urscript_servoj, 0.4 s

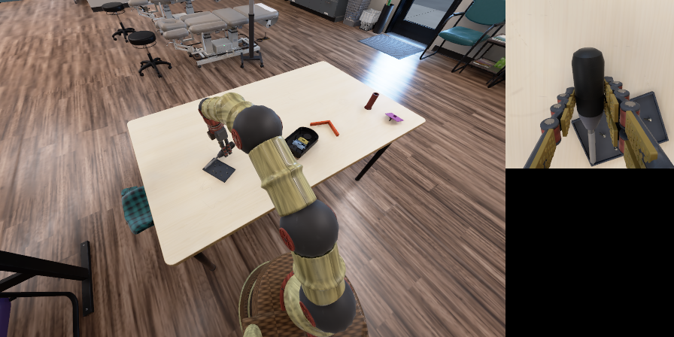R joints -22 37 18 65 -9 58 -94, 720 241 58, 6 -12 -99, -86 -51 1, 36. Torso joints 71. Base. Camera 52 184 793, 58 -8 -81, -13 -99 0
servoj([-0.3864, 0.6483, 0.3169, 1.1410, -0.1523, 1.0208, -1.6368])
rq_move(186)
set_torso([0.071])
set_base([0.000, 0.000, 0.0000])

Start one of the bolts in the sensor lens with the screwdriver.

servoj([-0.3767, 0.6270, 0.3045, 1.1421, -0.1546, 1.0483, -1.6424])
rq_move(255)
set_base([0.000, 0.000, 0.0008])
